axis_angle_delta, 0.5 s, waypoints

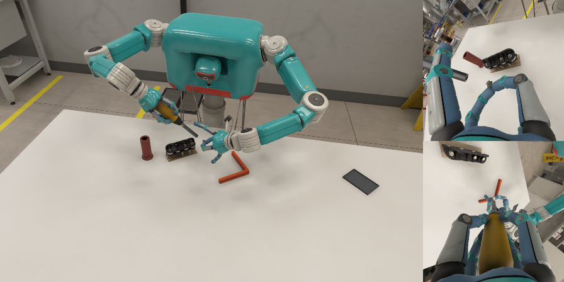R 491 -27 1024, -24 64 -73, 3 75 66, 28, tips 0 -19 123, 21 0 122, 0 23 123, -21 0 122. L 449 84 891, -28 -82 -50, -94 33 -1, 0, tips 0 6 111, 84 0 117, 0 -6 111, -84 0 117. Base. Camera 1302 339 1649, -74 -20 -64, -27 96 2

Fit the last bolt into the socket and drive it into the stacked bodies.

right position: -0.6 2.4 0.6; rotation: -0.91 -0.33 0.24 6.9; gripper: 1.3; thumb: 0.1 2.5 -1.6; index: -3.5 -0.3 -2.6; middle: 0.2 -3.4 -2.2; ring: 3.3 -0.4 -2.3
left position: 0.0 0.0 0.0; thumb: 0.0 -0.2 -0.1; middle: 0.0 0.3 -0.2; ring: 0.0 0.0 0.0
base: 0.0 0.0 0.0
